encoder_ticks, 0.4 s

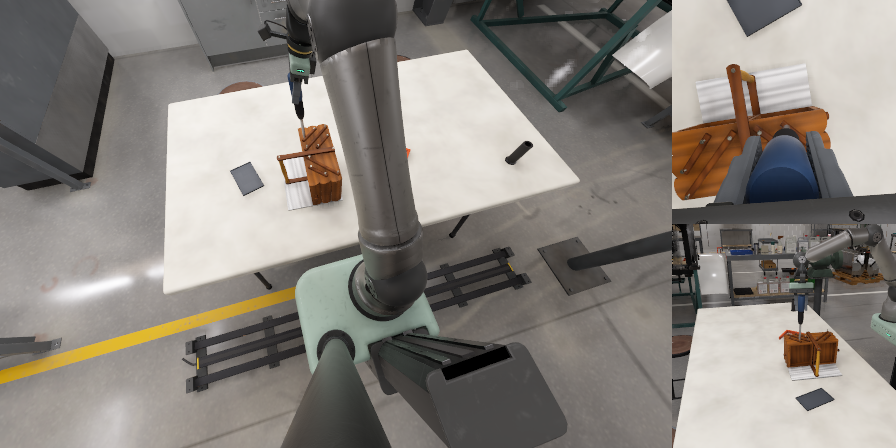R joints -9 34 -11 80 23 66 89, 635 78 340, 4 26 -97, 99 -14 0, 34. Torso joints 577. Base. Camera -10 134 805, 39 -11 -91, -28 -96 0
1942,2432,1920,2958,2312,2800,3058,34,577,0,0,2048

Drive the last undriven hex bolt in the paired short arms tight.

1943,2430,1920,2963,2311,2799,3056,24,577,0,0,2048
